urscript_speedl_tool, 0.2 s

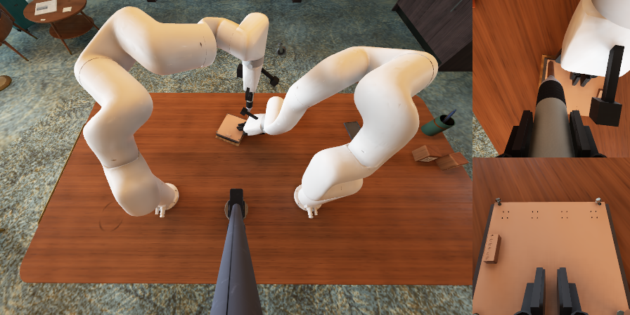R 31 729 511, -70 64 31, 40 0 91, 10. L 60 550 564, 1 100 0, -27 0 -96, 31. Camera 786, 0 91 42, 100 0 0

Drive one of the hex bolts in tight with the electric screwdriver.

speedl(in_tool([0.000, 0.000, 0.000, 0.00, 0.00, 0.00]), a=5) # right
rq_move(226) # right
speedl(in_tool([0.000, 0.000, 0.000, 0.00, 0.00, 0.00]), a=5) # left
rq_move(255) # left
